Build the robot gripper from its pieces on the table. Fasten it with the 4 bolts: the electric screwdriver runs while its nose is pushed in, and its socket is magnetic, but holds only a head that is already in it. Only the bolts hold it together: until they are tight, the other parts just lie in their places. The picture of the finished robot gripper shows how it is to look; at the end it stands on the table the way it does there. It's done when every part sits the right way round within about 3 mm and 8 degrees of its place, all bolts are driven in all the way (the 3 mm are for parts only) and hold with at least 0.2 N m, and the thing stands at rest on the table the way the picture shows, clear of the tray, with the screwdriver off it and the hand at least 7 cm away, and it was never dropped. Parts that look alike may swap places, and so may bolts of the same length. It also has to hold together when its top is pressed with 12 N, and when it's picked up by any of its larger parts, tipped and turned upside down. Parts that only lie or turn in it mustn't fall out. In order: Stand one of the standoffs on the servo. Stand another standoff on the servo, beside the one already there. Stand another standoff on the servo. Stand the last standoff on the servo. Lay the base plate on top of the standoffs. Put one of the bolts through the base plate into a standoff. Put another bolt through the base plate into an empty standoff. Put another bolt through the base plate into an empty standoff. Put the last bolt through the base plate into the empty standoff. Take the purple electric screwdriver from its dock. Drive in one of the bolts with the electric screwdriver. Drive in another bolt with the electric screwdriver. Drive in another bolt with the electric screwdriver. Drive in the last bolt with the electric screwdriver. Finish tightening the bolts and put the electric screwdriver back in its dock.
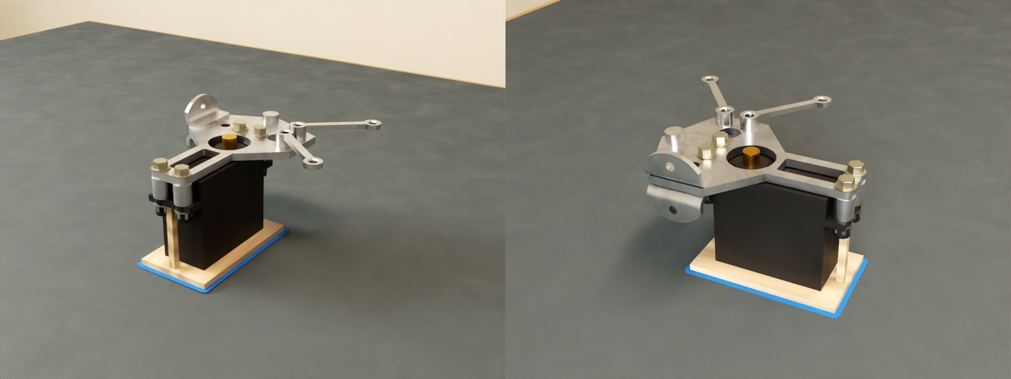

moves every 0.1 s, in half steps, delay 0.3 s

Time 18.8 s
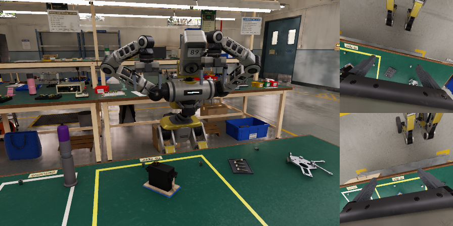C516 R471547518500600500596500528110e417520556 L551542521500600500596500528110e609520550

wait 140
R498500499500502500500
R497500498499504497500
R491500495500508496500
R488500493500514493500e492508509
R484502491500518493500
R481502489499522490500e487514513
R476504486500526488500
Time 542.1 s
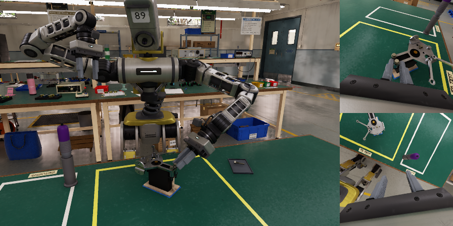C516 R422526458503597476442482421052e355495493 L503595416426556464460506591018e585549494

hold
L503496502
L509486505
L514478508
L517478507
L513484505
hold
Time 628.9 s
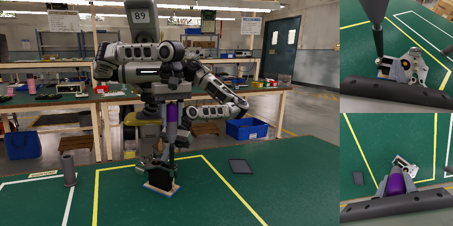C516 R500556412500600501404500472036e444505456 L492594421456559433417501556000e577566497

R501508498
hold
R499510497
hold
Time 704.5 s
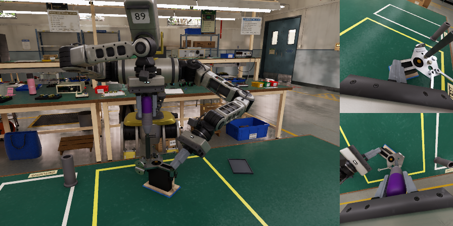C516 R480554426500600501404500472036e413508451 L500594412432560457447500585000e581557493

hold
hold
hold
R498508499 L501520503
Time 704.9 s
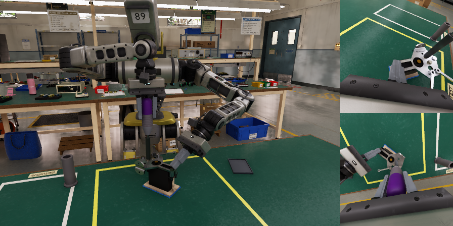C516 R480555426500600500404500472036e413508450 L500594412432560457447500585000e581557493

R498510499
hold
R503508499
hold
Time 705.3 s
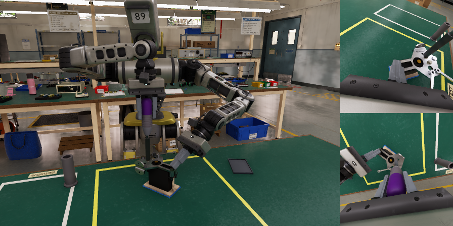C516 R479555425499600499404499472036e413508450 L500594412432560457447500585000e581557493

R503504499
R501506498
R501508498
hold
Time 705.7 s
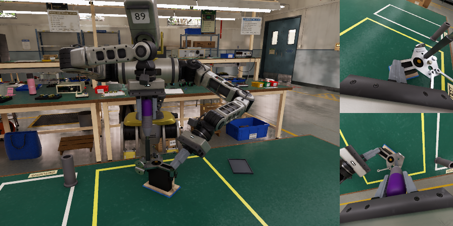C516 R479556426499600500404499472036e413509450 L500594412432560457447500585000e581557493

hold
R501508498
hold
hold
hold
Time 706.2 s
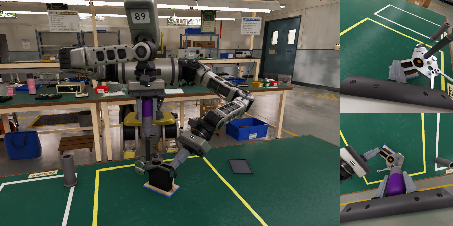C516 R479556426499600500404499472036e413509450 L500594412432560457447500585000e581557493

hold
hold
hold
Re499522495
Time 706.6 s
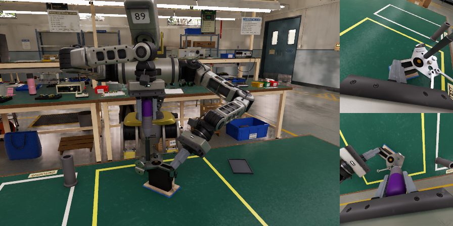C516 R479556426499600500404499472036e413509450 L500594412432560457447500585000e581557493

hold
hold
hold
hold
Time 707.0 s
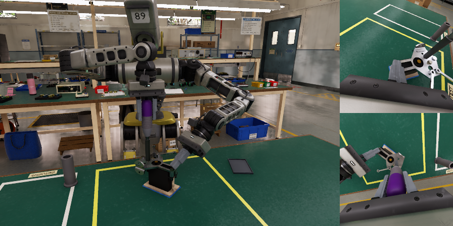C516 R479556426499600500404499472036e413510450 L500594412432560457447500585000e581557493

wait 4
R501508498
R501510498
R502512497
hold
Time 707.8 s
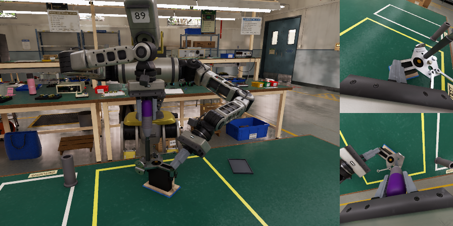C516 R479556426499600500404499472036e413511450 L500594412432560457447500585000e581557493

R501510498
R501512498
hold
hold
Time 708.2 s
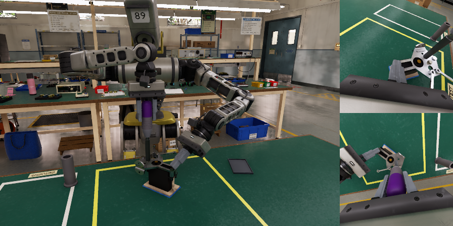C516 R479557426499600500404499472036e413512450 L500594412432560457447500585000e581557493

R501512498
hold
hold
R502512497
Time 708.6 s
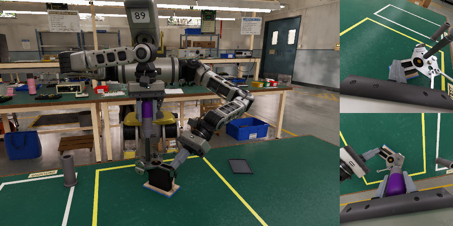C516 R479557426499600500404499472036e413512450 L500594412432560457447500585000e581557493

hold
hold
R501512498
R501512498
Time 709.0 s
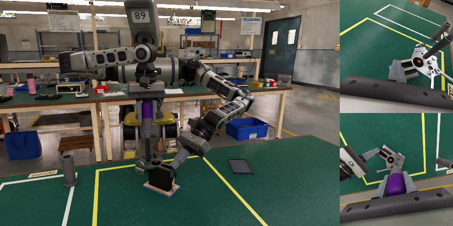C516 R479558426499600500404499472036e413512450 L500594412432560457447500585000e581557493

hold
R501512498
hold
R501512498
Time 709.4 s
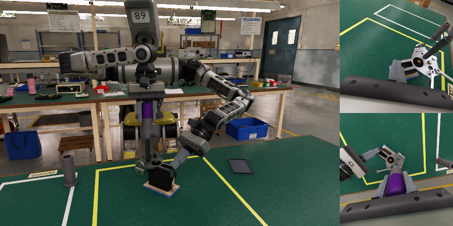C516 R479558426499600500404499472036e413512450 L500594412432560457447500585000e581557493

hold
R501514498
hold
hold
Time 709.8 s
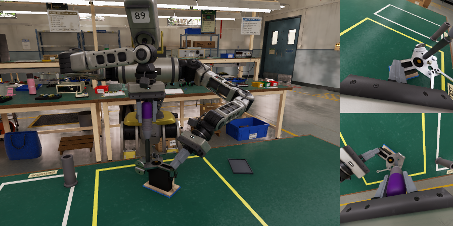C516 R479558426499600500404499472036e413512450 L500594412432560457447500585000e581557493

hold
hold
R503514499
R504512498
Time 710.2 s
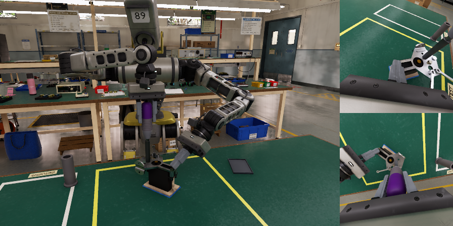C516 R479558426499600500404499472036e413512450 L500594412432560457447500585000e581557493

hold
hold
hold
R501514498
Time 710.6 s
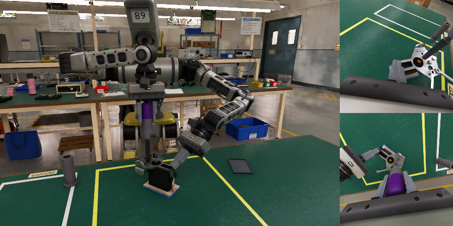C516 R479558426499600500404499472036e413512450 L500594412432560457447500585000e581557493

hold
hold
R503512499
hold
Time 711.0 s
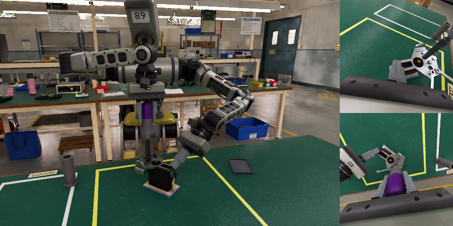C516 R479558426499600500404499472036e413512449 L500594412432560457447500585000e581557493

hold
R501514498
hold
hold
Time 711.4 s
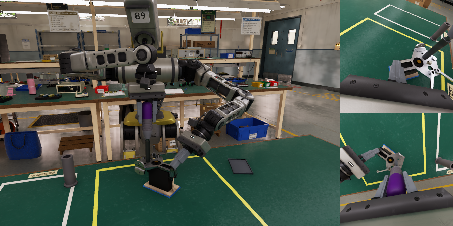C516 R479558426499600500404499472036e413512450 L500594412432560457447500585000e581557493

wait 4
Re499526497
hold
hold
hold
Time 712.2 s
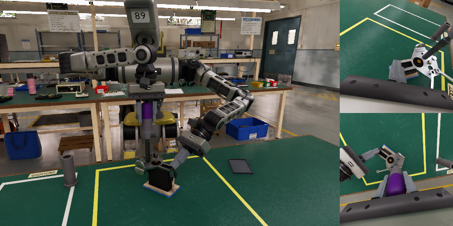C516 R479558426499600500404499472036e413512450 L500594412432560457447500585000e581557493

hold
hold
hold
hold
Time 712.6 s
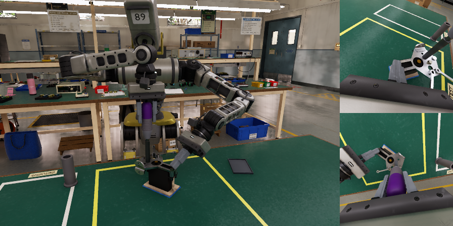C516 R479558426499600500404499472036e413515449 L500594412432560457447500585000e581557493

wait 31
R503506499
R503492499
R503478502
R505464508
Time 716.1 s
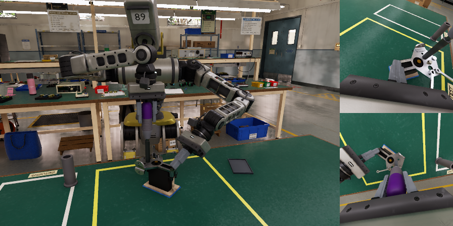C516 R479558426499600500404499472036e413515449 L500594412432560457447500585000e581557493

R510460515
R510482518 L501518503
R510502518
L501520503
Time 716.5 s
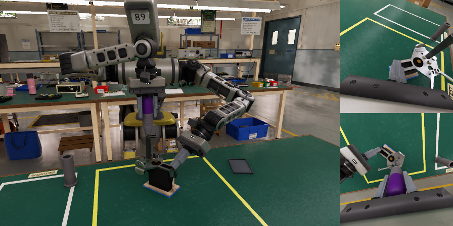C516 R480553427500600500404500472036e413513450 L500594412432560457447500585000e581557493

R501500503
hold
hold
hold
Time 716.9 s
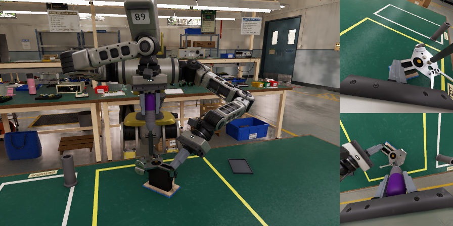C516 R482552430500600501404500472036e414512450 L500594412432560457447500585000e581557493

hold
hold
hold
hold
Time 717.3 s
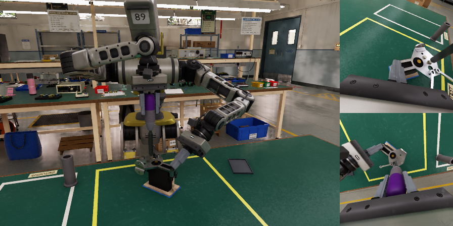C516 R482552430500600501404500472036e414512450 L500594412432560457447500585000e581557493

hold
hold
hold
hold
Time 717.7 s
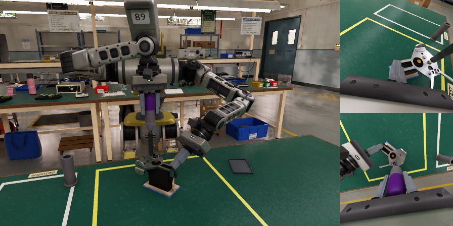C516 R482552430500600501404500472036e414512450 L500594412432560457447500585000e581557493

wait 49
R501500498
R501504498
R501508498
R501510498
R501510498
R501510498
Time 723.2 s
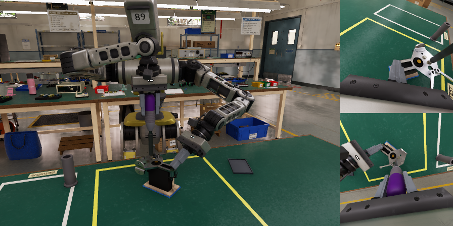C516 R482553430500600501404500472036e414512450 L500594412432560457447500585000e581557493

R499512497
R499510497
R499508497500500500500
hold
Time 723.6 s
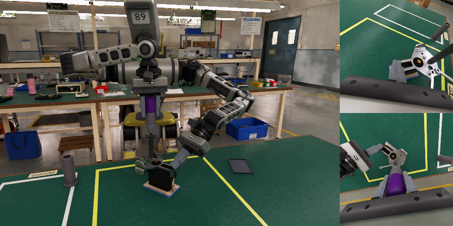C516 R482555430500600500404500472036e414513450 L500594412432560457447500585000e581557493

R500502500
R500506500
hold
R501508498
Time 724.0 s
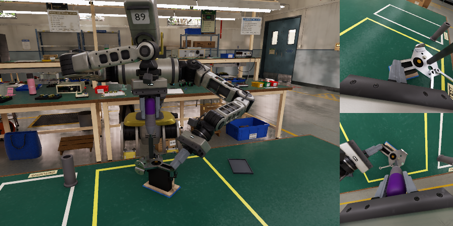C516 R482556430500600500404500472036e414513449 L500594412432560457447500585000e581557493

hold
R501508498
hold
hold
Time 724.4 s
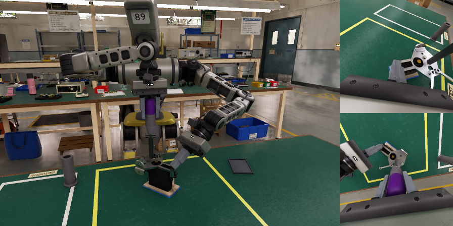C516 R482556430500600500404500472036e414513449 L500594412432560457447500585000e581557493

R501508498
hold
hold
R501508498
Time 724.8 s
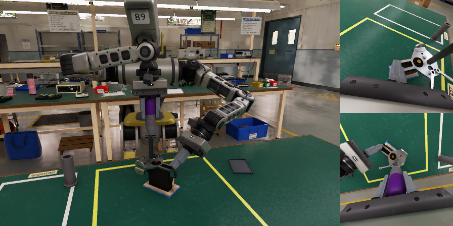C516 R482556430500600500404500472036e414514449 L500594412432560457447500585000e581557493

hold
hold
hold
hold
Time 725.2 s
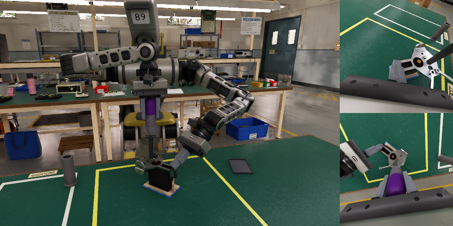C516 R482556430500600500404500472036e414514449 L500594412432560457447500585000e581557493

hold
hold
hold
hold
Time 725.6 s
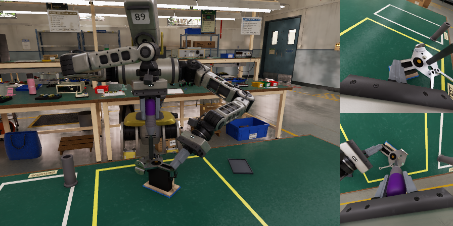C516 R482557430500600500404500472036e414514449 L500594412432560457447500585000e581557493

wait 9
R499510497
hold
R501512498
hold
R501512498
hold
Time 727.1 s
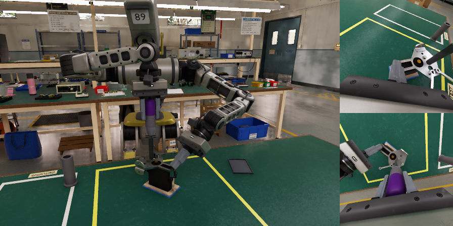C516 R482557430500600500404500472036e414514449 L500594412432560457447500585000e581557493

R499512497
hold
R501512498
R501512498
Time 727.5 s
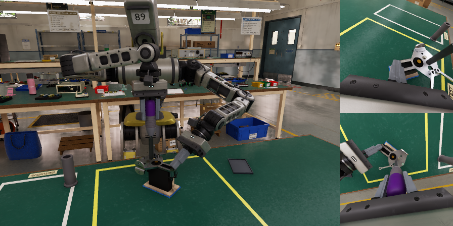C516 R482557430500600500404500472036e414514449 L500594412432560457447500585000e581557493

hold
R499512497
hold
R501512498
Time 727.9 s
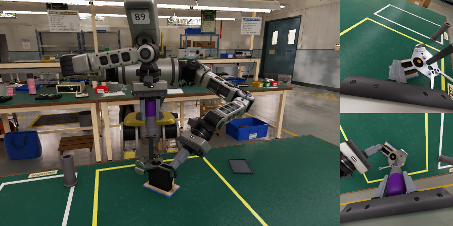C516 R482558430500600500404500472036e414514449 L500594412432560457447500585000e581557493

R501512498
hold
R498512499
hold
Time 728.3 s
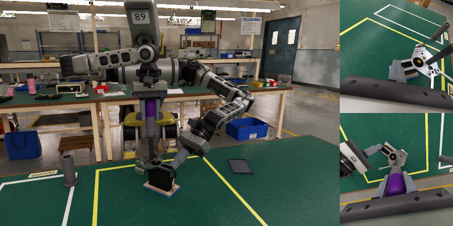C516 R482558430500600500404500472036e414514449 L500594412432560457447500585000e581557493

R501512498
R501514498
hold
hold
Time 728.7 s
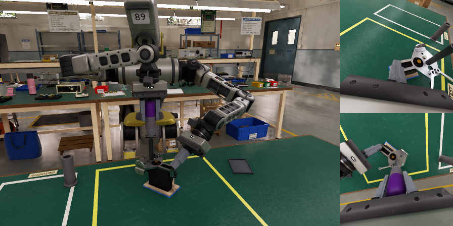C516 R482558430500600500404500472036e413515449 L500594412432560457447500585000e581557493

hold
hold
hold
hold
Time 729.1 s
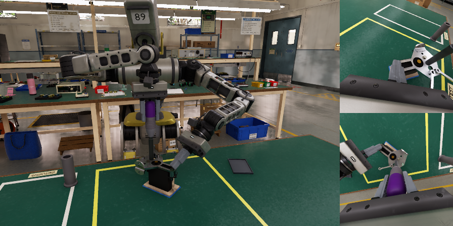C516 R482558430500600500404500472036e414515449 L500594412432560457447500585000e581557493

hold
hold
R501514498
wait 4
R501512498
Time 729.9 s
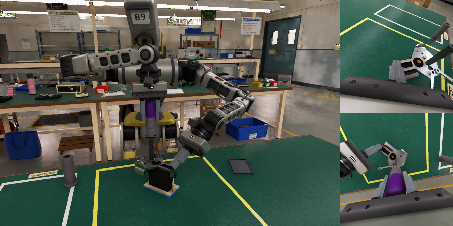C516 R482558430500600500404500472036e414515449 L500594412432560457447500585000e581557493

hold
hold
hold
hold
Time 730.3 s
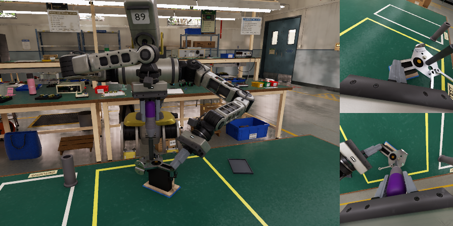C516 R482558430500600500404500472036e414515449 L500594412432560457447500585000e581557493

Re499518497
hold
hold
R499510497
R499500497
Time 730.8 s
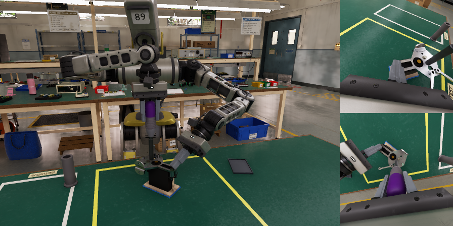C516 R482558430500600500404500472036e414516449 L500594412432560457447500585000e581557493

R499490497
R499484497
R499482495
R494482487
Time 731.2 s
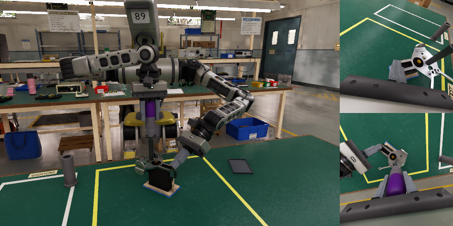C516 R482558430500600500404500472036e414516449 L500594412432560457447500585000e581557493

R492492479
R489500475
R490504478
R494504487
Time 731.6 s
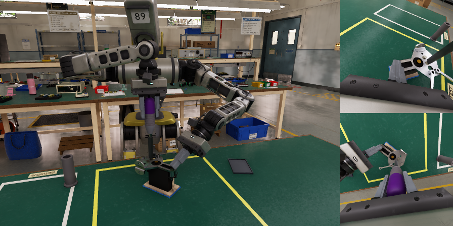C516 R481555429500600500404500472036e414515449 L500594412432560457447500585000e581557493

R499504495
hold
R500500500
hold
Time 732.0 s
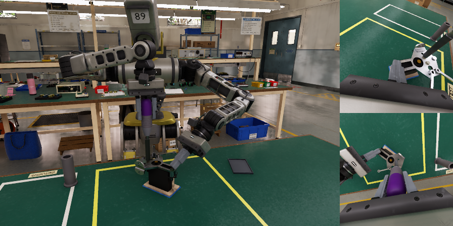C516 R479555425500600500404500472036e413515449 L500594412432560457447500585000e581557493

hold
hold
hold
hold
